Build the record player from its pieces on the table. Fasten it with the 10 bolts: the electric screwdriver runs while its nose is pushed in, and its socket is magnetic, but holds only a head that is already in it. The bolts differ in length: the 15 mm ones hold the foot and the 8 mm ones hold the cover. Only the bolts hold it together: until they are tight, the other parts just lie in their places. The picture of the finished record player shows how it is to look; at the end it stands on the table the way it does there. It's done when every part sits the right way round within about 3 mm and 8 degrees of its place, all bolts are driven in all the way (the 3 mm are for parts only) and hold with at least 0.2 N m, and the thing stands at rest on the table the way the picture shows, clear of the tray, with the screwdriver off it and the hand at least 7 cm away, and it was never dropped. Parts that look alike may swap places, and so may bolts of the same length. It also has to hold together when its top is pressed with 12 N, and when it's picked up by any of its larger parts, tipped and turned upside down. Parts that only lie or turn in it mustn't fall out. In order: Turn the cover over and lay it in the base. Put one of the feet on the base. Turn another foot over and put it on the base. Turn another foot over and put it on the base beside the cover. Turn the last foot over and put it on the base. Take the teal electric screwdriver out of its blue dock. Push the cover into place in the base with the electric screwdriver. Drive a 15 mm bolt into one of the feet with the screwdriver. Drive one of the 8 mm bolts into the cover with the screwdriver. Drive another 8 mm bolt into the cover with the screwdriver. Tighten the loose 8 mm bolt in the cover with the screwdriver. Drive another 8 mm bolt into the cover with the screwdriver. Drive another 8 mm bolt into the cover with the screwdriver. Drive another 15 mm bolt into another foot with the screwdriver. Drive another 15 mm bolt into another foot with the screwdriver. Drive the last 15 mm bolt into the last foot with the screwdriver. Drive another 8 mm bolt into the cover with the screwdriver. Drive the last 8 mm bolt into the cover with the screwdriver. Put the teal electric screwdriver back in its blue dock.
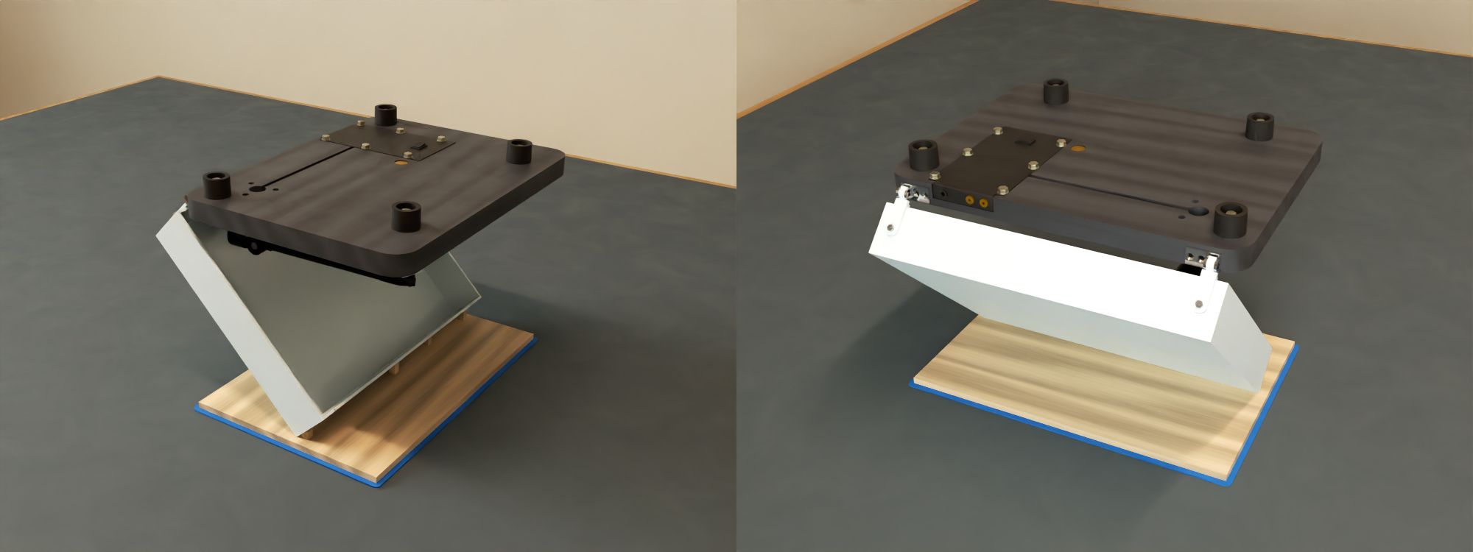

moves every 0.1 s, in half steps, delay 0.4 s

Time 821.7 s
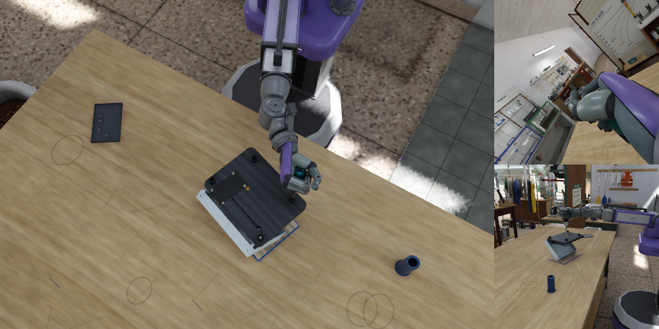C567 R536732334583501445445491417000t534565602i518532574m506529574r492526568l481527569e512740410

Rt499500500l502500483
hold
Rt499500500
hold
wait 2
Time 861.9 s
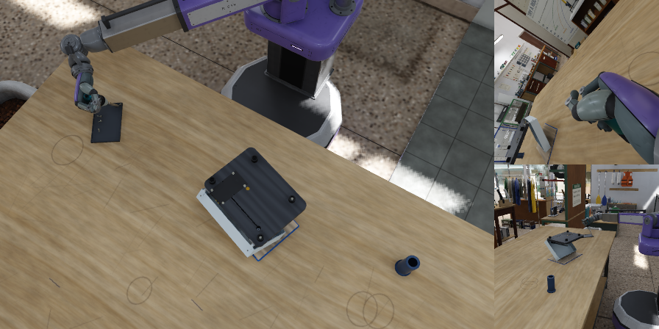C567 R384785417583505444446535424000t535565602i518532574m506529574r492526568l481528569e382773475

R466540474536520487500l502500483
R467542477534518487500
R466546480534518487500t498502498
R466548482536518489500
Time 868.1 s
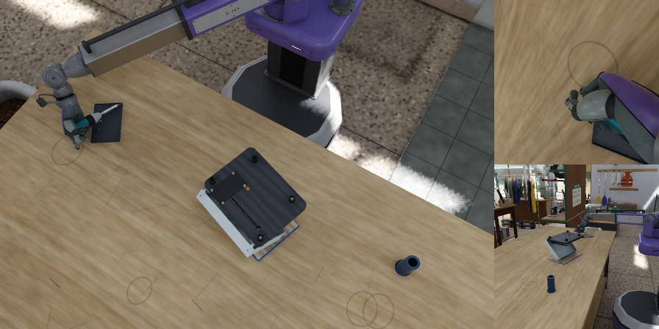C567 R364815402564533430447584491000t535565602i518532574m506529574r492526568l481527569e372773452

R509482504479488474500t499502498r500499495
R508482506482488478500
R503490505497496495500
R500500502511506512500t499502499
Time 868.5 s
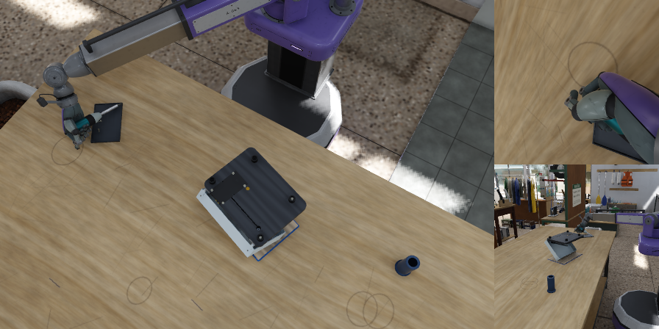C567 R365813402565529430450586488000t535565602i518532574m506529574r491526568l481527569e371773453

R498506499520512522500r500500496
R496510499523514525500
R494512500525516527500t499501500
R494510500522514523500
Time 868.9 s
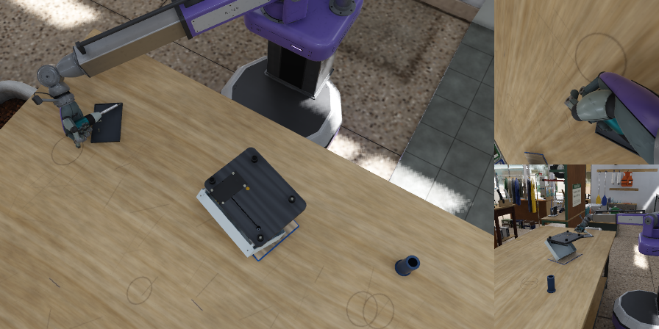C567 R366810403573512433462589475000t535566601i518532574m506529574r491526568l481527569e365777455

R500502500508504506500
R504492501491494490500
R507486502482490478500
R507486502482490480500
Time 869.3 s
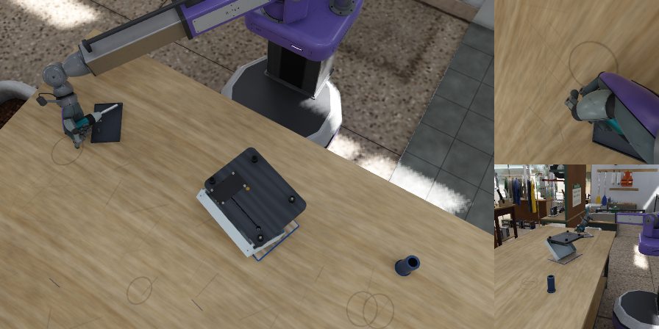C567 R365814403564532430447584491000t535566601i518532574m506529574r492526568l481527569e373772453

R505494503497496495500r500501496
R499500502511504510500
R498500500513506511500
R498496499506504507500
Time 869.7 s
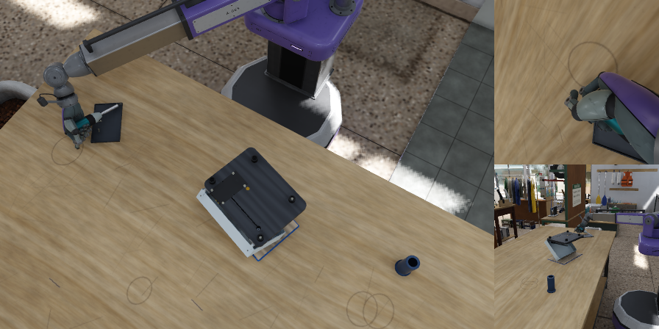C567 R365813402565529430450586488000t536565601i518532574m506529574r492526568l481527569e371773453

R497492497
R494488493r500500496
R491486490
R489484488
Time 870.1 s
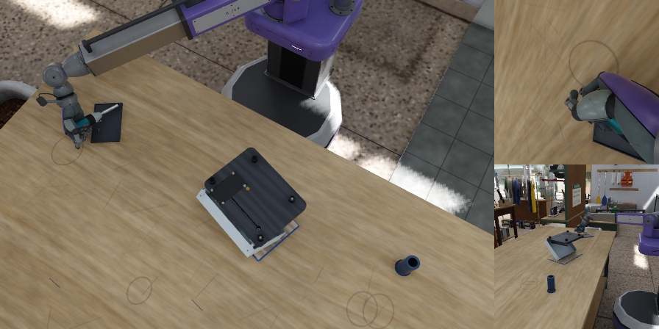C567 R365813402565530430449585489000t536565601i518532574m506529574r492526568l481527569e372773453

R491486490
R494490493
hold
hold
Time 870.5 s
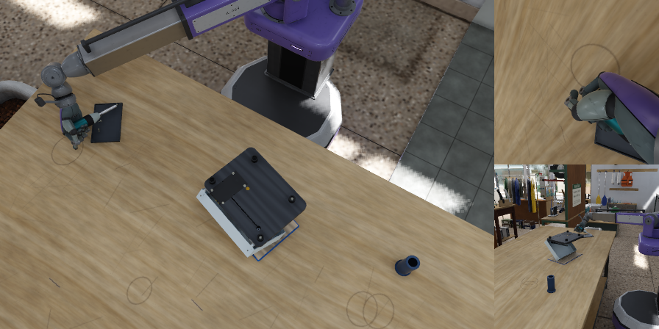C567 R363812401564530430448585489000t536565601i518532574m506529574r492526568l481527569e371772452

hold
Rt499502500
hold
hold
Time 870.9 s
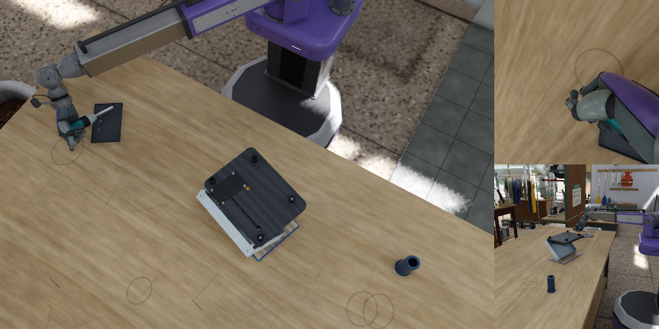C567 R362811399564530430448585489000t536565601i518532574m506529574r492526568l481527569e369770450

hold
hold
hold
hold
Rt499502498
hold
Rr499500496
hold
Rt498501499
hold
hold
hold
Rr500500496
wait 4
Rt499501500
hold
Rr500499496
hold
hold
Rt499502500
hold
Rr501500496
Rt499502499
hold
R502494500r500500496
R502490500t499502498
R508484500
R518476499499498502500r499501496
R532468496497494503500
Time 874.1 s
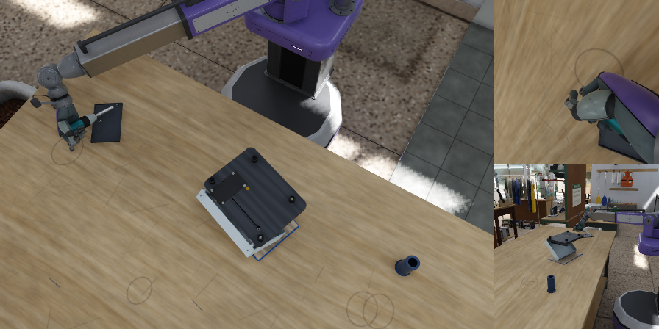C567 R362811399564530430448585489000t536565602i518532574m506529574r492526568l481527569e369771450

R546460492492492502500
R561454488488488503500
R577450486485486506500
R587450486483484506500
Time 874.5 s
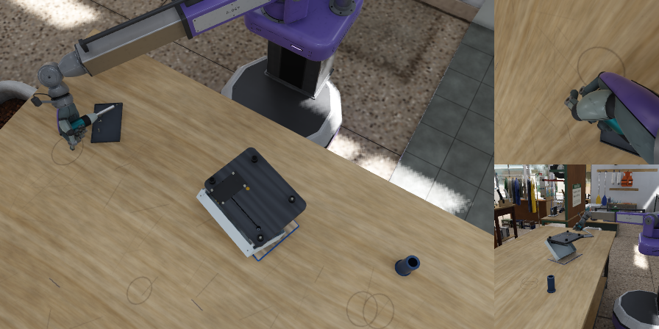C567 R364808399565530430448584488000t536566601i518532574m506529574r492526568l481527569e371769450

R595450484481484505500
R599448483481482505500
R599448485481482505500r500500496
R602446486481482505500
